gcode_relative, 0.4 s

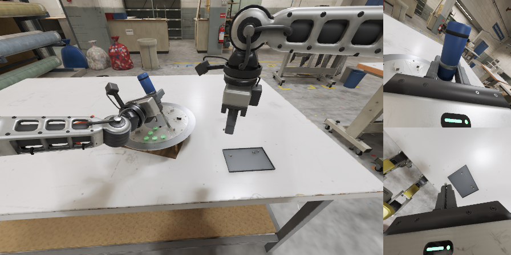R 415 -123 168, 0 0 -100, 93 -37 0, 2. L 613 81 171, 94 -34 0, -32 -87 37, 34. Base. Head -4 38. Camera 126 -6 402, 78 -6 -62, -7 -100 0

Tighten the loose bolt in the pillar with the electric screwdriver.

T1 G91 G1 X0.0 Y0.0 Z0.0 A0.0 B0.0 C0.0 S0.0
T2 G91 G1 X-2.0 Y-5.7 Z19.2 A1.3 B-0.5 C0.1 S0.0
